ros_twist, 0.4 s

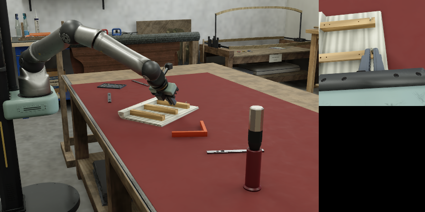R 583 -435 66, 57 39 -72, 56 -83 0, 6. Base. Camera -23 -1872 496, 34 90 -28, 93 -36 -2

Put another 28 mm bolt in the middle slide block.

twist: {linear: {x: 0.000, y: -0.001, z: -0.006}, angular: {x: 0.01, y: 0.00, z: 0.00}}
gripper: {position: 0.000}
cmd_vel: {linear: {x: 0.000, y: 0.000}, angular: {z: 0.000}}
